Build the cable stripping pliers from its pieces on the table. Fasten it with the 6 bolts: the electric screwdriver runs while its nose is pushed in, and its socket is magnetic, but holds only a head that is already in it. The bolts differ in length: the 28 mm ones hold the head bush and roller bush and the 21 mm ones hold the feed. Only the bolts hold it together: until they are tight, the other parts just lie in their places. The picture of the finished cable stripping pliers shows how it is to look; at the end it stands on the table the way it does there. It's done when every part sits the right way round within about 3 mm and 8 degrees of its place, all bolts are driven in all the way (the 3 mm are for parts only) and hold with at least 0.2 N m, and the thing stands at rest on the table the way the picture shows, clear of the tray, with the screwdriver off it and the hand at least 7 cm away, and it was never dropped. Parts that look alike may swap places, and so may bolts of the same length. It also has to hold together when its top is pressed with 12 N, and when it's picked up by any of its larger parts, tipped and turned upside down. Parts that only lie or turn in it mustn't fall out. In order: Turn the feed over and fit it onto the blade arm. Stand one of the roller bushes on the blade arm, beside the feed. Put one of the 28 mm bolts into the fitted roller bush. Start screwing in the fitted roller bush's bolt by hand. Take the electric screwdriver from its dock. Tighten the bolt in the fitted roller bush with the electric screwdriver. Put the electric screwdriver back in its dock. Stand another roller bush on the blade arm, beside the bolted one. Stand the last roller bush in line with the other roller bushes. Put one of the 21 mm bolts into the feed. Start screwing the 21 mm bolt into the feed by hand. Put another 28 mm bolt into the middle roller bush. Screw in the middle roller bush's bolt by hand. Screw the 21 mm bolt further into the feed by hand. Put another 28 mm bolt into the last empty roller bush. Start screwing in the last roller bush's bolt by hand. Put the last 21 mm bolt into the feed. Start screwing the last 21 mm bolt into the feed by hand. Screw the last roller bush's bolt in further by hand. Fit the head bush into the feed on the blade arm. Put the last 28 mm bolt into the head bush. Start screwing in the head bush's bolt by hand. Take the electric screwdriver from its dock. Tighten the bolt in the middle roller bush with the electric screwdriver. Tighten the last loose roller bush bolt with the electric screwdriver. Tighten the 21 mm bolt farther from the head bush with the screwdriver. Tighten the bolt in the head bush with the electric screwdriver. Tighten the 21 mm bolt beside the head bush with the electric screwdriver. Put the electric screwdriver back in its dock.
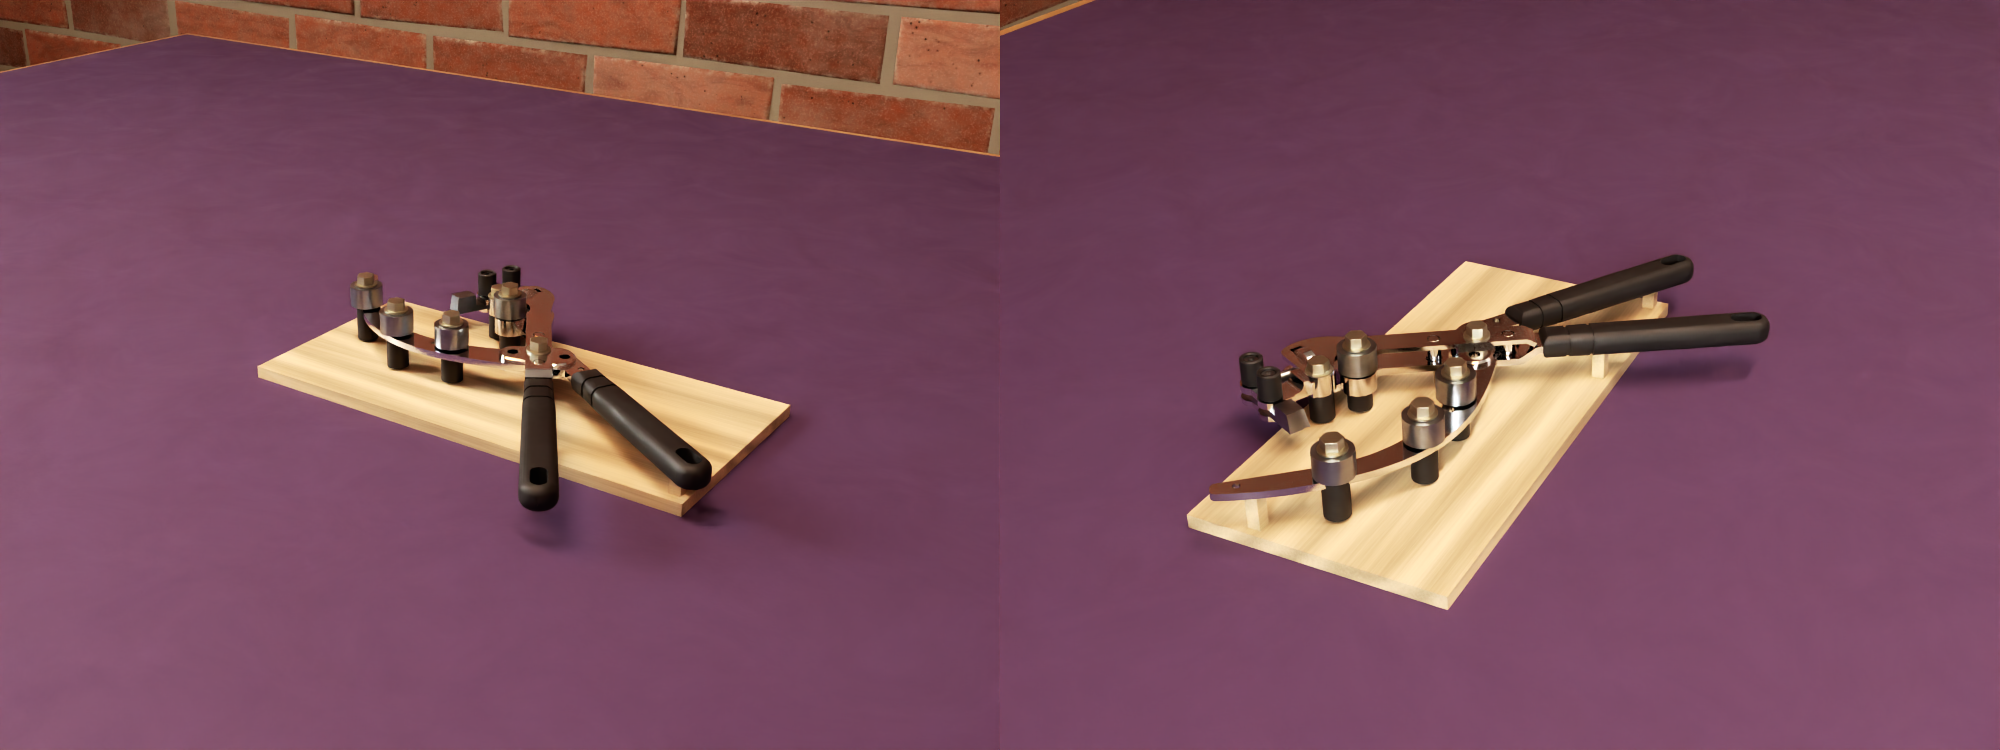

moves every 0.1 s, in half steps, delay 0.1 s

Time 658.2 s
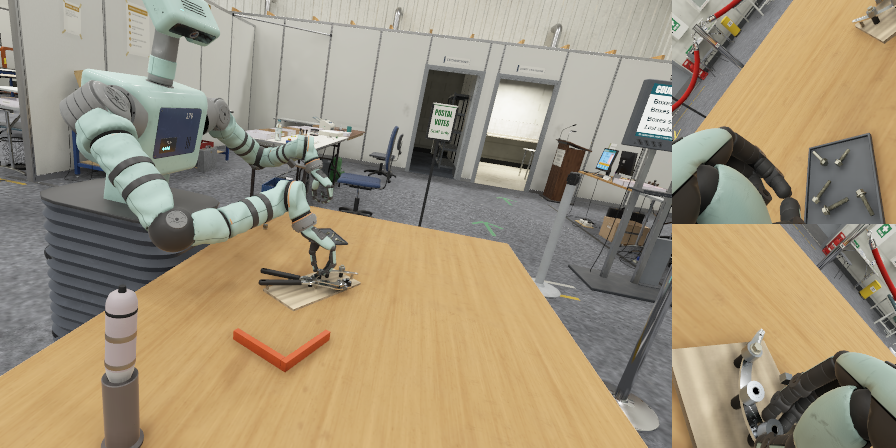C518 R504606473499600500595501470009t513528605i520548606m505550606e428575430 L499588568499600499411499546000t515468590i515453591m506463562e430567631

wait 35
Rt500508498
hold
hold
hold
hold
Rt500505499i500498499m500498499
Rt500501500i500499500m500499500
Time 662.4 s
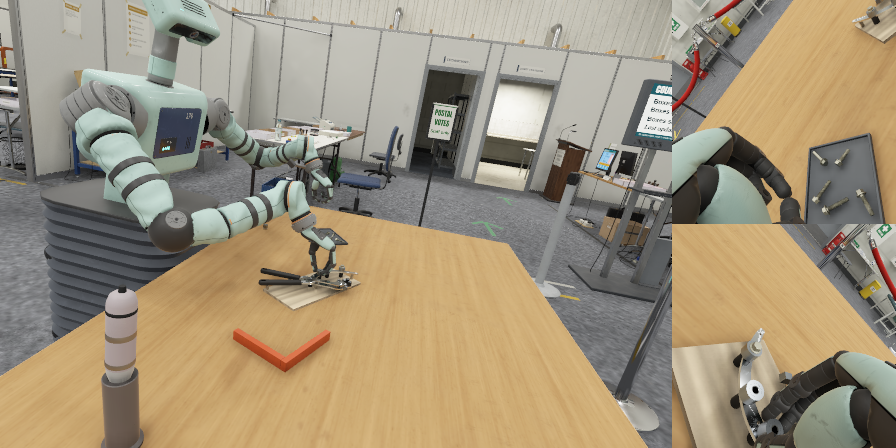C518 R504606473499600500595501470009t513528605i520548606m505550606e427575430 L499588568499600499411499546000t515468590i515453591m506463562e430567631

Rt500499500i500501500m500501500
Rt500498500i500502500m500502500
Rt500498500i499503500m500503500
Rt500497500i500503500m500503500
Rt500494500i500509500m500506500
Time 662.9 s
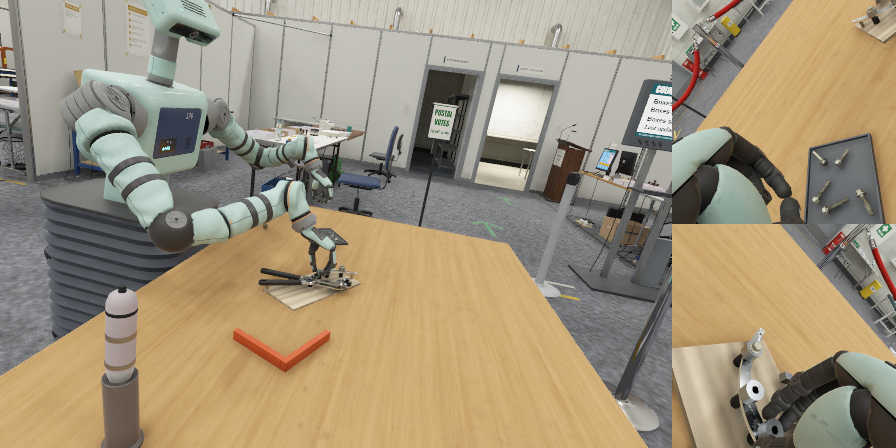C518 R504606473499600500595501470014t513525605i521550606m505552606e427575430 L499588568499600499411499546000t515468590i515453591m506463562e430567631

Rt500496500i500507500
Ri500505499
hold
hold
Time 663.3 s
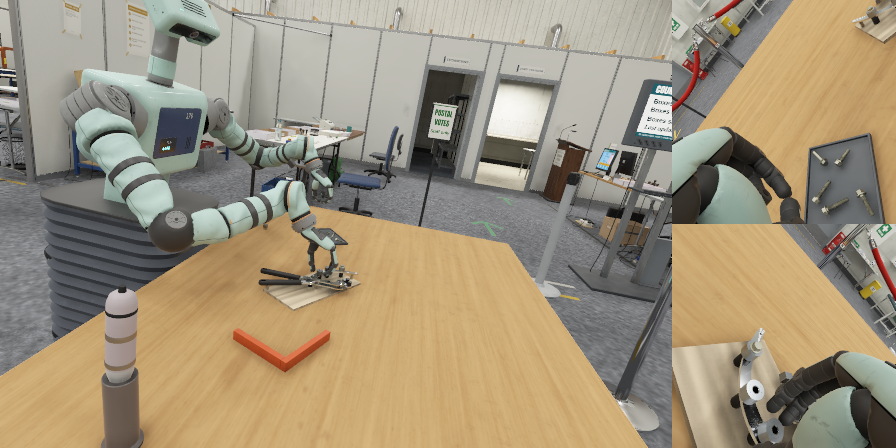C518 R504606473499600500595501470025t512521605i520558605m505558606e427575430 L499588568499600499411499546000t515468590i515453591m506463562e430567631

Rm500499499
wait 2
R497496500i500499500
R497492500
R497484497
R497472494
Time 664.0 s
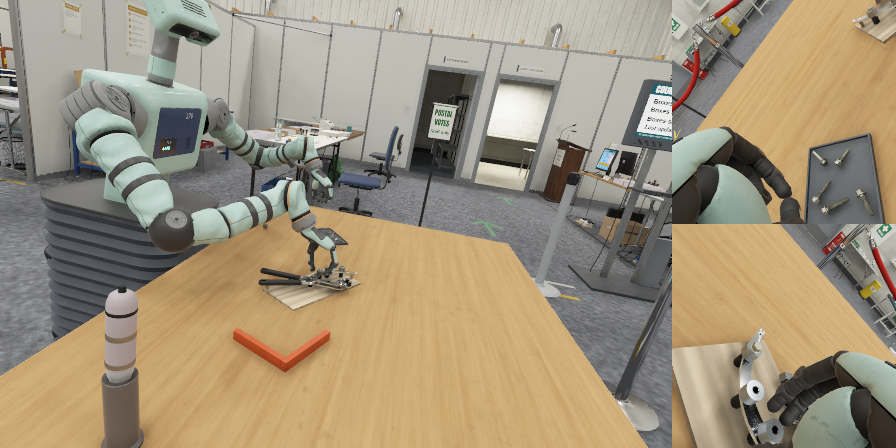C518 R504605473499600500595501470024t512521605i520557605m505557605e428575430 L499588568499600499411499546000t515468590i515453591m506463562e430567631

R495460490
R491450483e507484487
R489450482
R494466486
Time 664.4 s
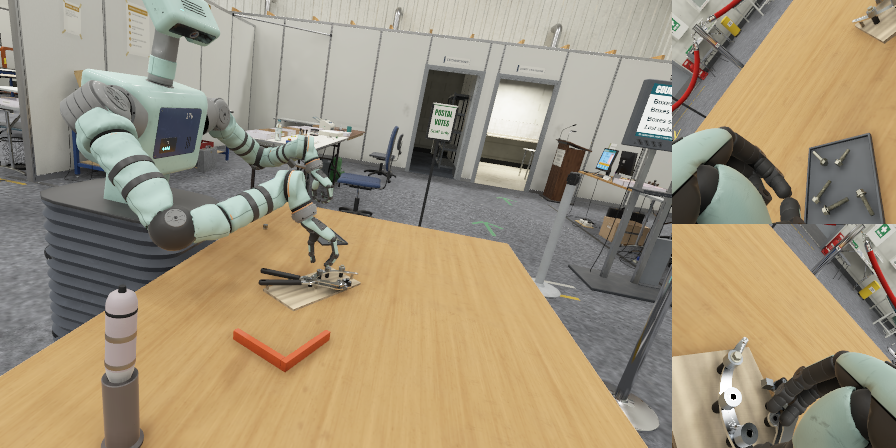C518 R504598471499600500595501470024t512520605i520557605m505557605e428573428 L499588568499600499411499546000t515468590i515453591m506463562e430567631

R497482492
R497492497500502500500
hold
hold
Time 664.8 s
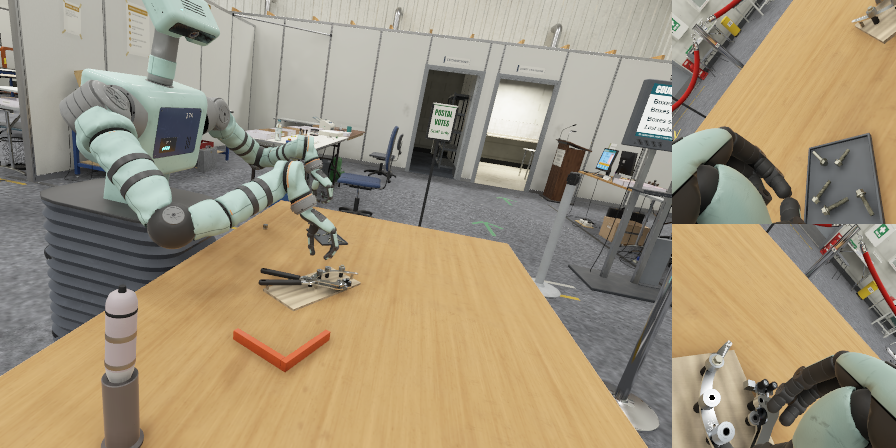C518 R503594469499600501595501470024t512520605i520557605m505557605e429572427 L499588568499600499411499546000t515468590i515453591m506463562e430567631

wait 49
R499496499t500503499i500498500m500498500 Lt500503500i500497500
R499496499500498500500t501507499i499498500 L500500497t500505500i500495500
R497496500501496501500t501515496i499495499m500495499 L504504493500496500500
R493494505503488500500t502521493i499491498m500492497 L516518480500488500500
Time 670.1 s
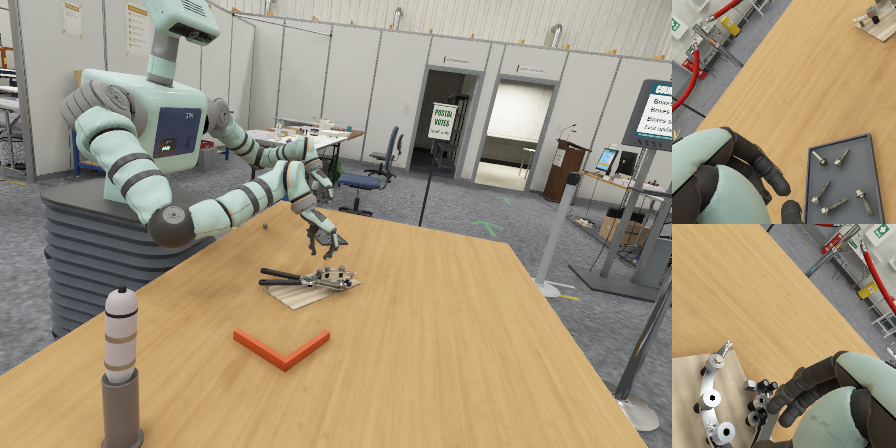C518 R503593469499600501596501471015t513527604i520555605m505555605e429571427 L500589567499600499411499545003t515472590i515449591m506463562e431567630

R490490510504480498500t500496501i500501501m500501501 L530536468500478500500
R489488512504472498500t499489503 L535548459501474499500
R488484513506468500500m500505502 L537552458501472499500
R486484515506466500500i500502500 L530548465500476497500
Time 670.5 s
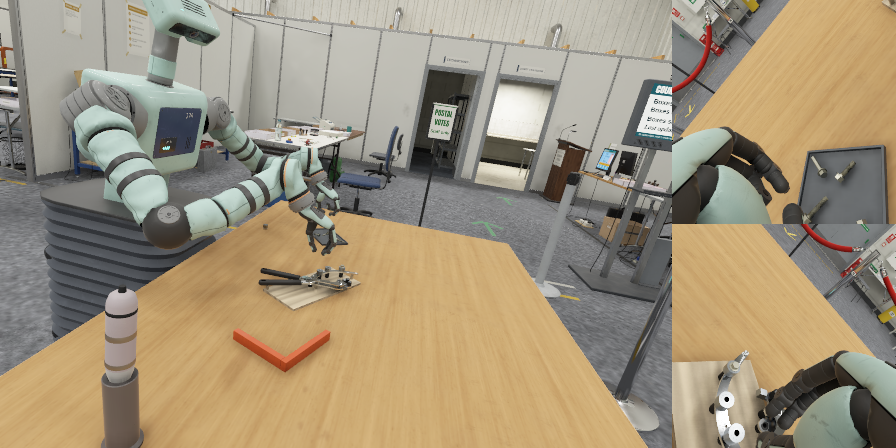C518 R501592472499600503599501488016t513527604i520555606m505555605e428571424 L507598561499600499405499530005t515473590i515448591m506463562e435573622

R485484516506464500500 L522540474500484497500
R486484515507464501500 L512526487500490497500
R489482515507466501500 L505510494
R489484515507466501500 L500502497500498500500
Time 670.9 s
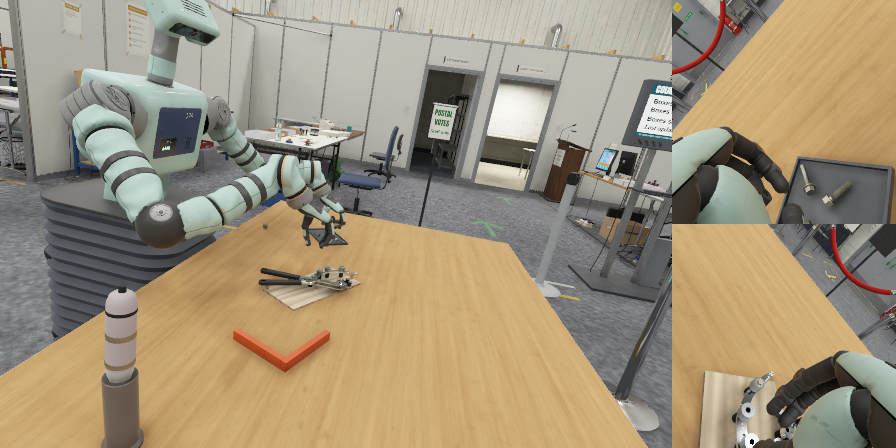C518 R499588476497600507598501518020t513523605i520556605m505556605e426568419 L512606556500600499402500519005t515473590i515448591m506463562e438579613

R486484515506464503500
R486484515506464503500
R486486515506466503500
R486486517506466503500
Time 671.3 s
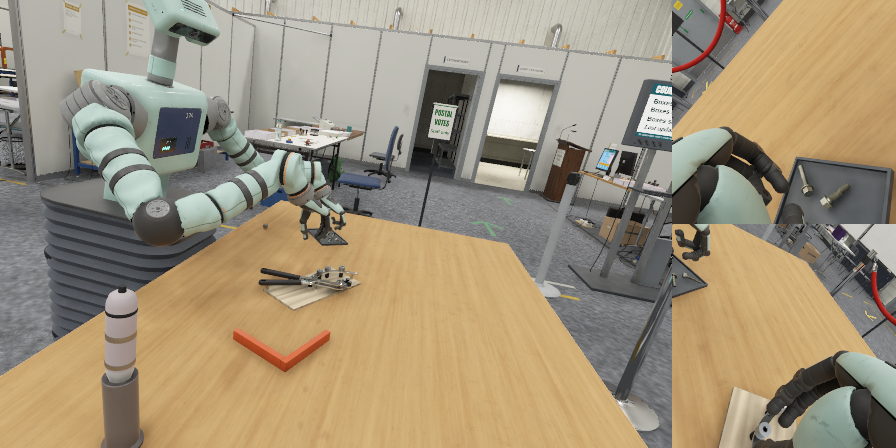C518 R496586480493599510590502544020t512523605i520556605m505556605e427566418 L512607556499600499402499519005t515473590i515448591m506463562e438579613

R486484517506466503500
R486484517504464504500 L499498499
R486484517504464504500
R486484517504466504500
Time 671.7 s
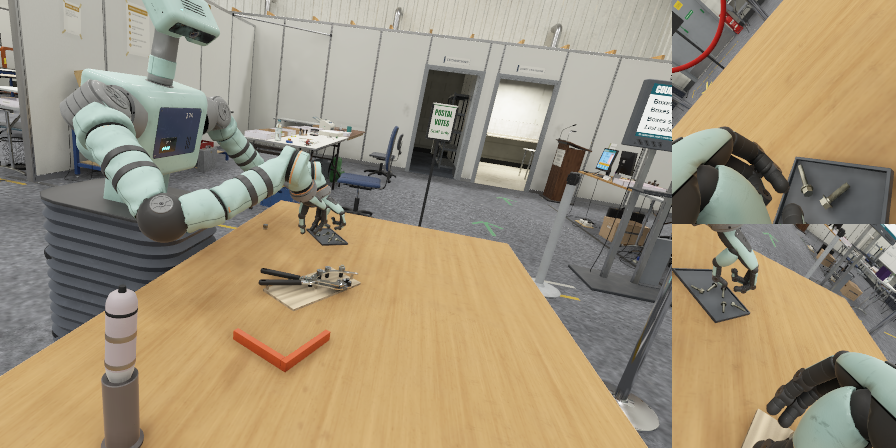C518 R494583484488599511577502564020t512523605i520556605m505556605e428565418 L512607556499600499402499519005t515473590i515448591m506463562e438579613

R488484516504466504500
R488484516504466504500
R486484515503464506500
R488484516503464506500
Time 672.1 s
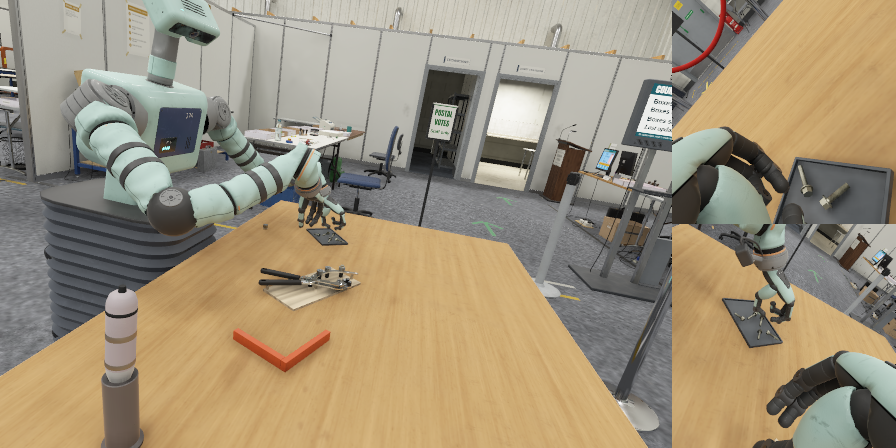C518 R491580488481598509554502584020t512523605i520556605m505556605e433561421 L512607556499600499402499519005t515473590i515448591m506463562e438579613

R489484517503466506500
R489484517502466504500
R486484517502466504500
R486484517502466507500
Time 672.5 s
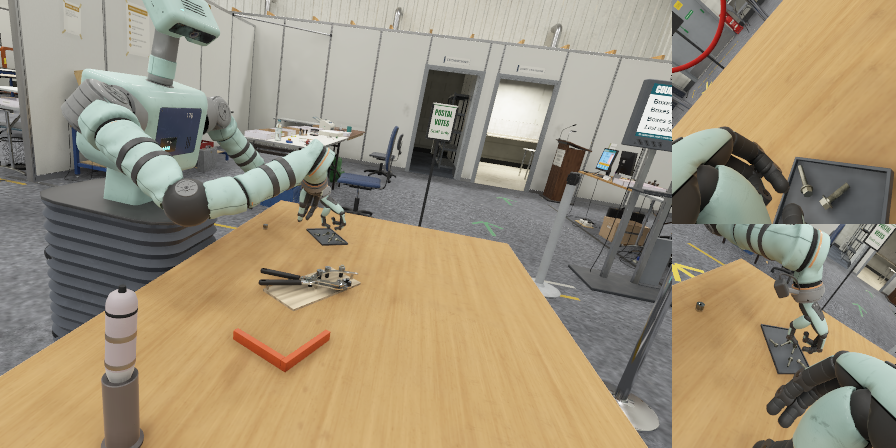C518 R489578492476597506532502595020t512523605i520556605m505556605e437558424 L512607556499600499402499519005t515473590i515448591m506463562e438579613

R486486517500466506500
R486496515499470504500
R489506512500478503500
R492516506500486503500 L497496500
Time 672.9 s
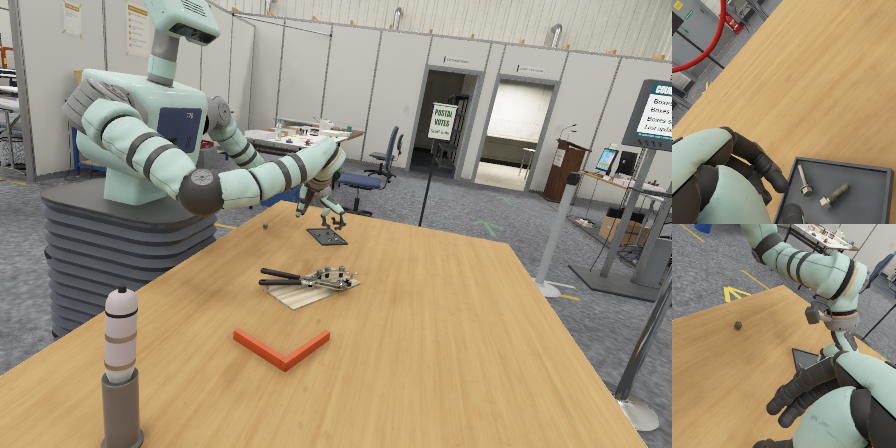C518 R487577496472596500507503600020t512523605i520556605m505556605e442554431 L512607556499600499402499519005t515473590i515448591m506463562e438579613

R493522499
R494516497
R496506499
hold
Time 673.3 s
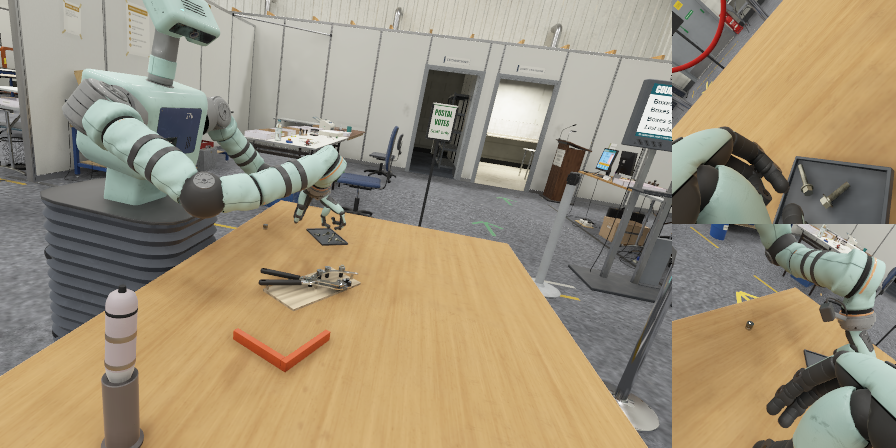C518 R486581496471596499504503600020t512523605i520556605m505556605e441555432 L512607556499600499402499519005t515473590i515448591m506463562e438579613

hold
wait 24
L498500496
L495504490500502500500
L494512478
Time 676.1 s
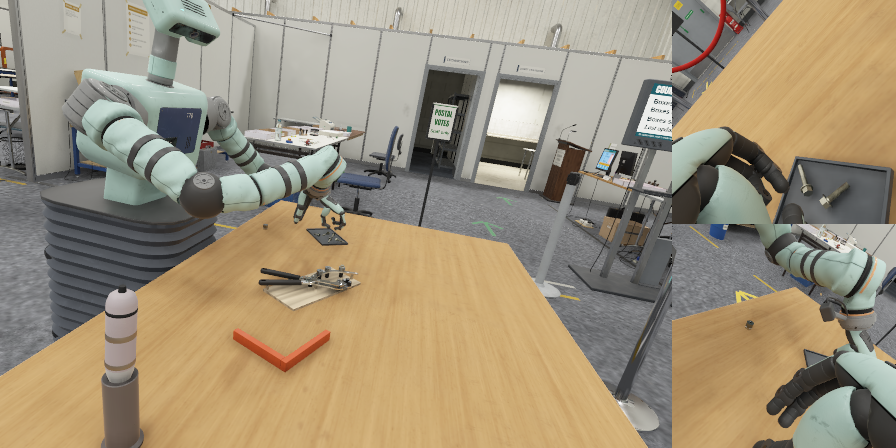C518 R486581496471596499504503600020t512523605i520556605m505556605e441555432 L512607555499600499402499519005t515473590i515448591m506463562e438580612

L492522465500504500500
L492528468
L494530480
L495524490500502500500
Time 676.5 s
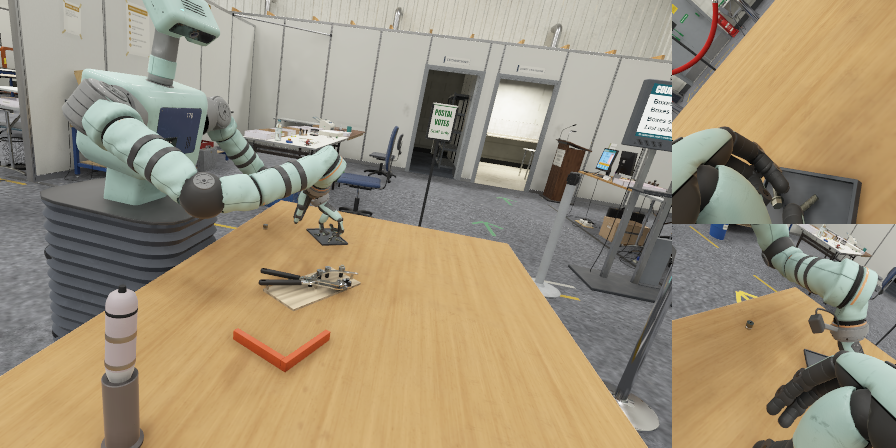C518 R486581496471596499504503600020t512523605i520556605m505556605e441555432 L511613549499600499402499521005t515473590i515448591m506463562e437583608

L497514497
L497508500
hold
R499498499 L499502499i499500501
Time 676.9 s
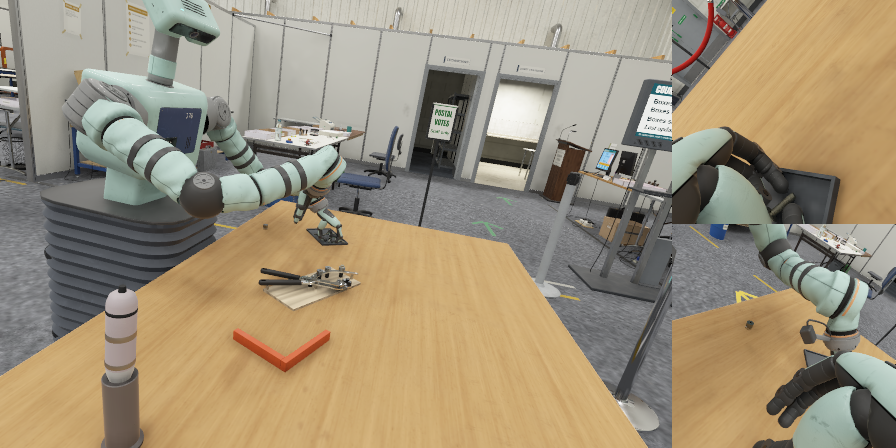C518 R486581496471596499504503600020t512523605i520556605m505556605e441555432 L510616549499600499402499522005t515473590i515448591m506463562e437583608

Re500508508 L499502499500500500500t499498501i499501501
Lt500495501i500504501
Lt500495500
Li500504501
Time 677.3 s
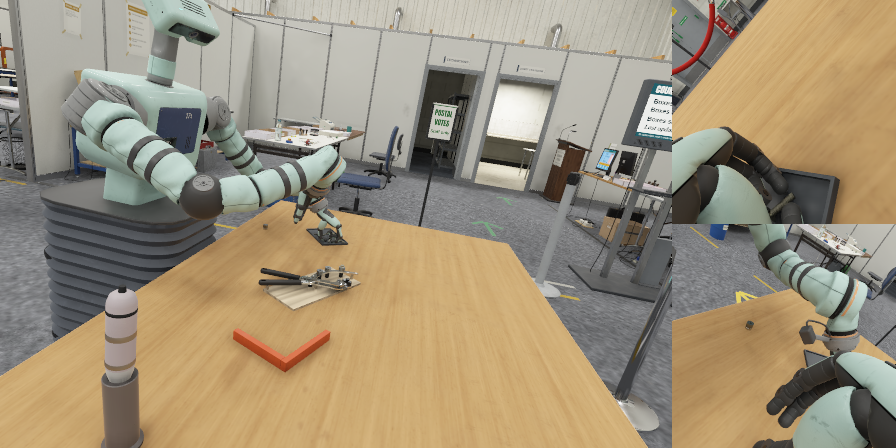C518 R486581496471596499504503600020t512523605i520556605m505556605e441556432 L510616549500600499402500522001t514470590i515451591m506463562e437583608

Lt500497500i500504501
Li500504501
Lt500502500i500500501
Lt501498498i501502498m500500499
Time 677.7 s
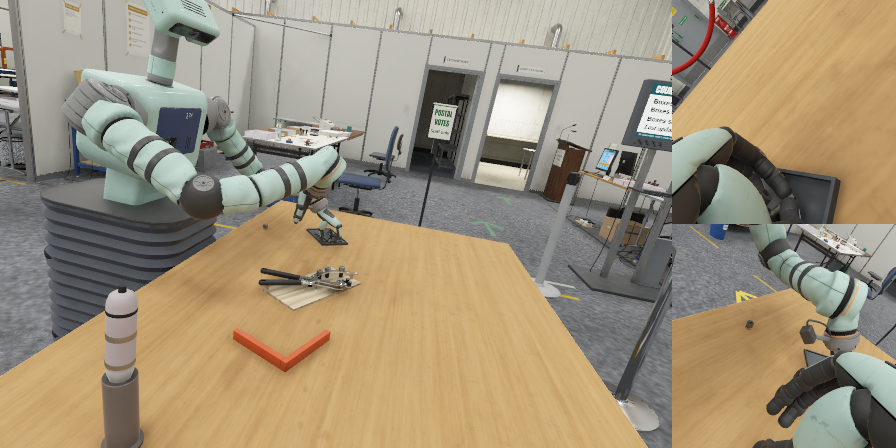C518 R486581496471596499504503600020t512523605i520556605m505556605e441556432 L511616549500600499402500522000t515468591i516454591m506463562e437583608

Lt501493496i501506496m500500497
Lt502489493i502510494
Lt501490495m500500497
Lm500500497
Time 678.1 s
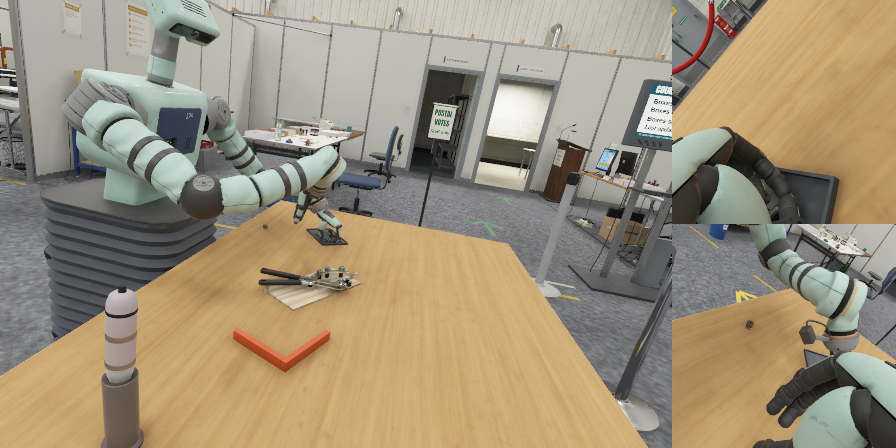C518 R486581496471596499504503600020t512523605i520556605m505556605e441556432 L510617549499600499402500522000t515467589i516455590m506463560e437583608

hold
Lm500500497
hold
Lm500500498
Lm500500498
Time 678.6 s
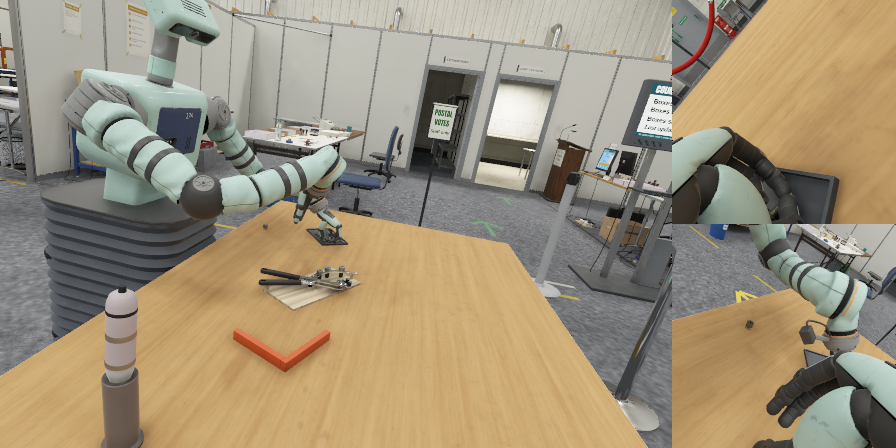C518 R486581496471596499504503600020t512523605i520556605m505556605e441556432 L510616549499600499402500522000t515467589i516455590m506463555e437583608

Lm500500498
hold
Lm500499498
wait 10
L497498500
L497490500
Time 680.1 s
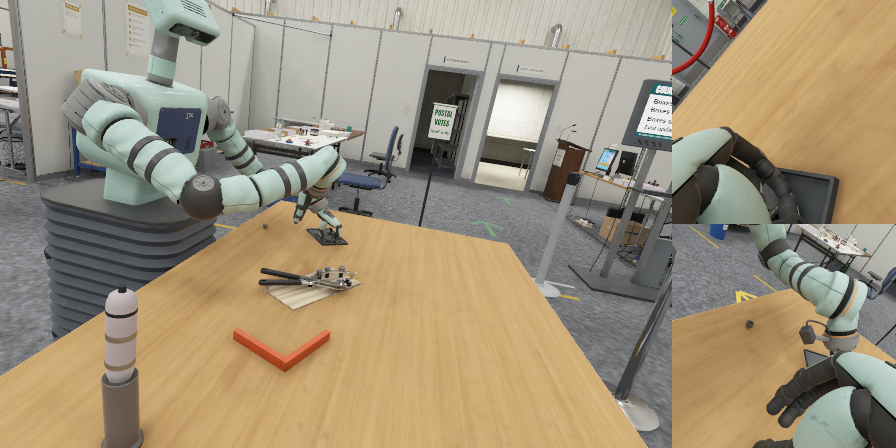C518 R486581496471596499504503600020t512523605i520556605m505556605e441556432 L510616549499600499402500522000t515467589i516455590m506462552e437583608

L496482499
L494474495501502499500
L493468490504506498500
L489474482511512497500
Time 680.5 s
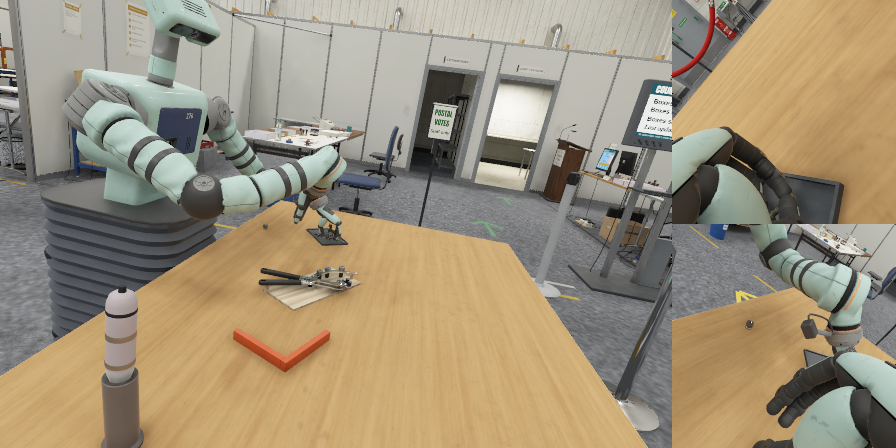C518 R486581496471596499504503600020t512523605i520556605m505556605e441556432 L510613548500600500403500523000t515467589i516455590m506462552e437583608

L485484472515518495500
L483488468518522495500
L480492468518524495500
L479494467517524494500
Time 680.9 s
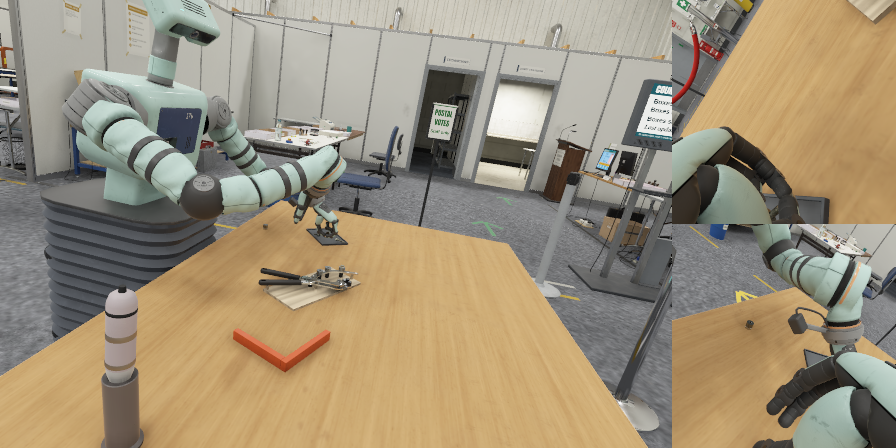C518 R486581496471596499504503600020t512523605i520556605m505556605e441556432 L506610542505599513408499539000t515467589i516455590m506462552e441582605

L479494467517524491500
L479492467517524491500
L479492467517522491500
L479494467515522490500
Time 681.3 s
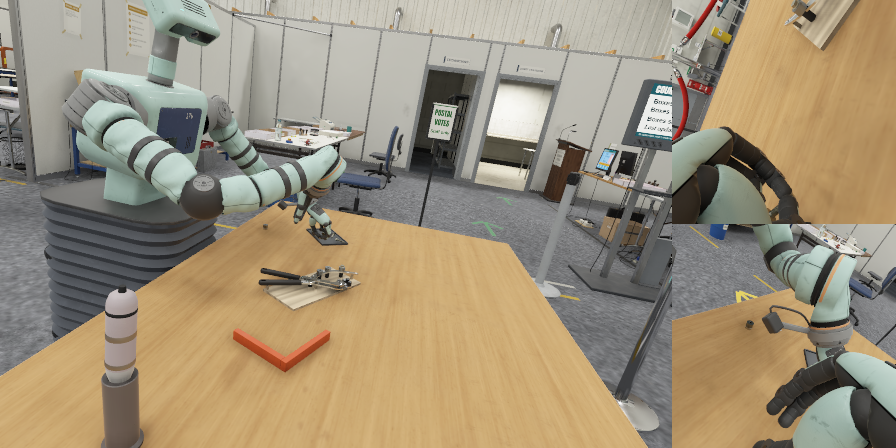C518 R486581496471596499504503600020t512523605i520556605m505556605e441556432 L502609535515596525416499555000t515467589i516455590m506462552e443582602

L480496465515524490500
L480496465515524490500
L479494467514524488500
L479494467512524487500
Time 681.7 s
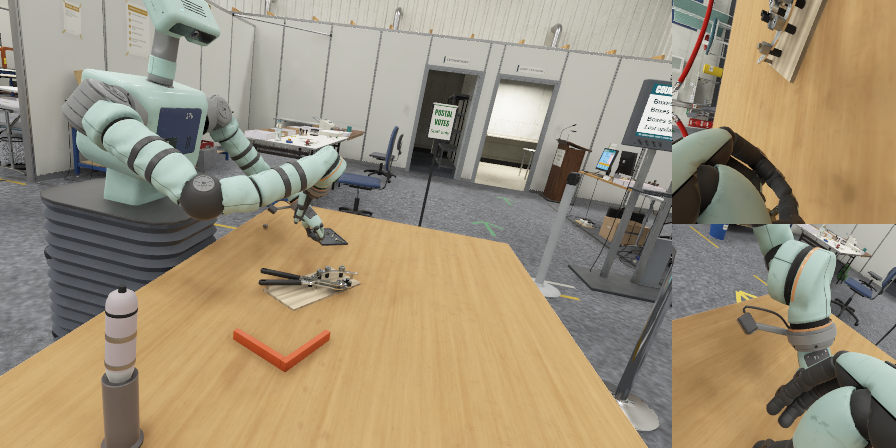C518 R486581496471596499504503600020t512523605i520556605m505556605e441556432 L499608527529590531428499569000t515467589i516455590m506462552e445582599

L478496468514524485500
L478494468514522485500
L478492468511522485500
L479494470509524484500
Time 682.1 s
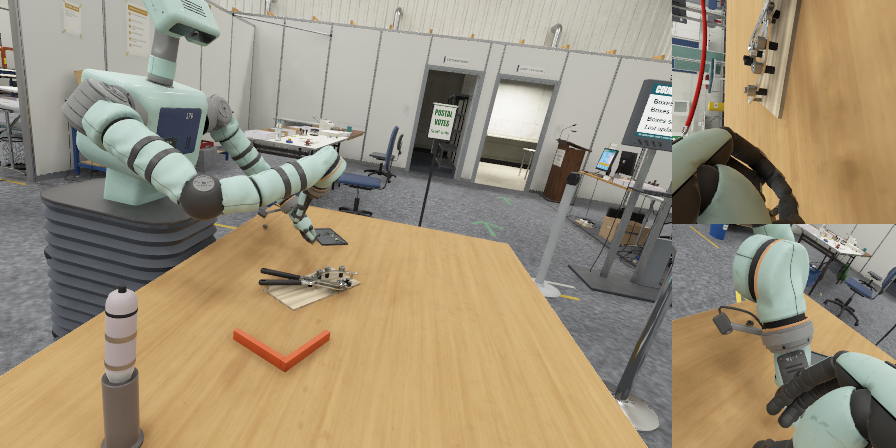C518 R486581496471596499504503600020t512523605i520556605m505556605e441556432 L495607520545583534441499581000t515467589i516455590m506462552e447582596

L481494471509524484500
L481494471509524484500
L479496470509524484500
L478496471508524483500e515490492
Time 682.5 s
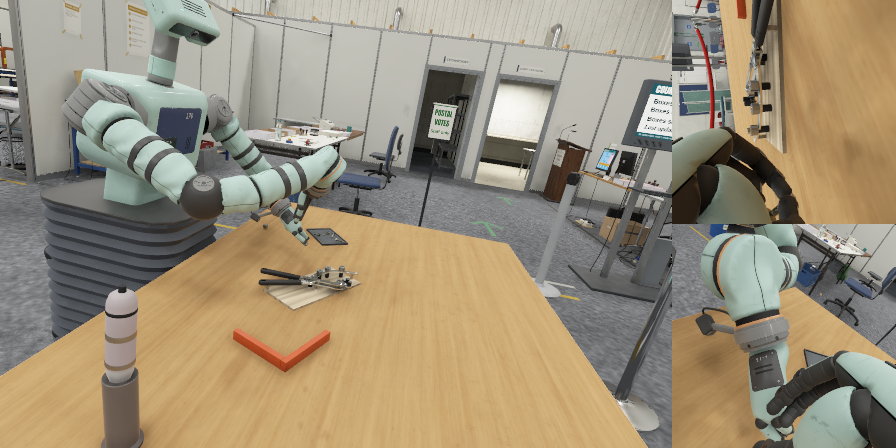C518 R486581496471596499504503600020t512523605i520556605m505556605e441556432 L491607513561574530457499590000t515467589i516455590m506462552e449581595

L478494471506524481500
L478496471506522481500
R497498500 L479496470506522481500
R497506500 L479496470505524483500
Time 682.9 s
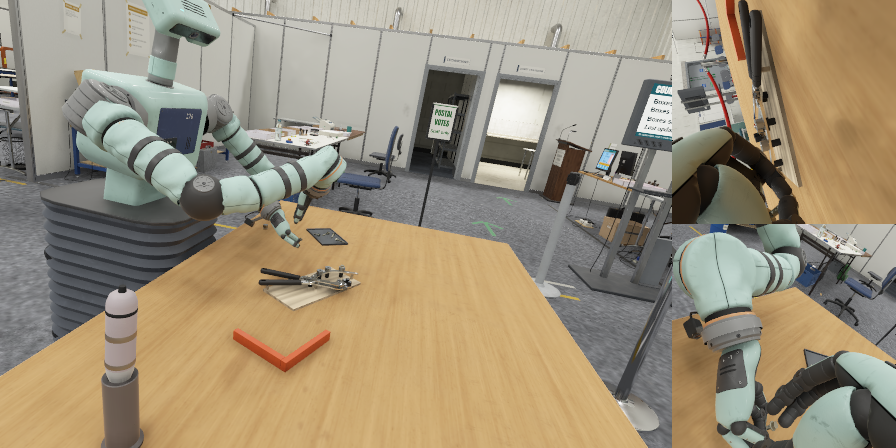C518 R486581496471596499504503600020t512523605i520556605m505556605e441557432 L487606506575562521473499596000t515467589i516455590m506462552e451580593

R496516502 L481494471504524481500
R494530500501498499500 L482494472502524480500
R493540499 L481494474501524482500e518482495
R492540500 L482496475501522484500
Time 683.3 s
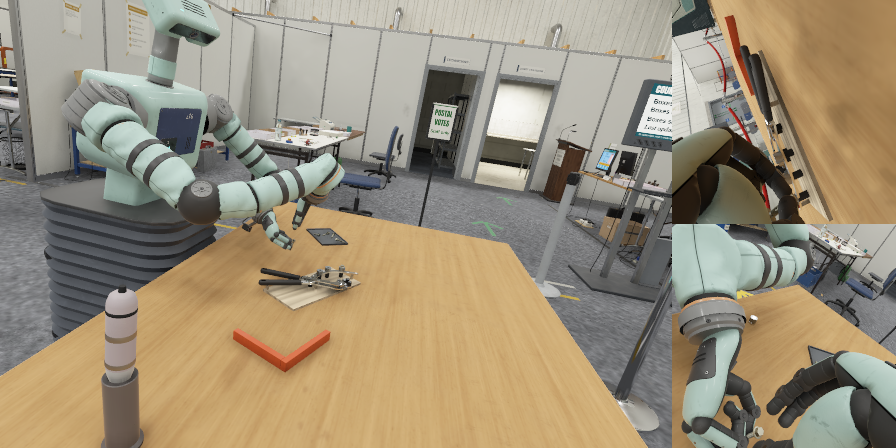C518 R485588496471596499504502600020t512523605i520556605m505556605e439561433 L483605499586550508491499600000t515467589i516455590m506462552e454577592

R490534502 L484496479501518487500
R489526503 L488496486501510490500
R490518502 L493496493500506494500
R493510502
